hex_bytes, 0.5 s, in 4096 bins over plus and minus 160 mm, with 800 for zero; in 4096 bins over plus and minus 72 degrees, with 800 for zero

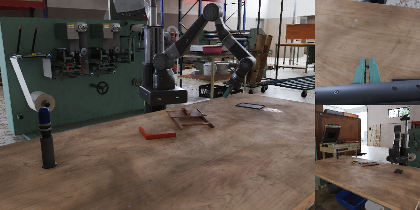R 399 345 1706, -43 85 31, 58 0 82, 6. Base. Camera 420, 0 23 97, 100 1 0

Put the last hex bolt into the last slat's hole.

9D74C68E9A369CF584FFF800800800
